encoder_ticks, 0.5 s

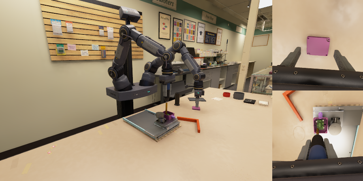R joints -21 43 -8 85 -16 58 18, 521 -99 954, 0 1 -100, 11 -99 -1, 32. L joints 0 54 -13 84 -15 40 32, 539 259 803, 0 0 -100, -48 88 0, 85. Torso joints 531. Base. Camera 997 -693 1163, -78 58 -24, 60 80 -4
1814,2537,1959,3017,1865,2708,2249,32,2053,2667,1905,3007,1872,2499,2418,85,531,0,0,2048

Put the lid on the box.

1815,2541,1958,3020,1863,2700,2250,22,2058,2685,1904,3005,1872,2482,2419,85,530,0,0,2048
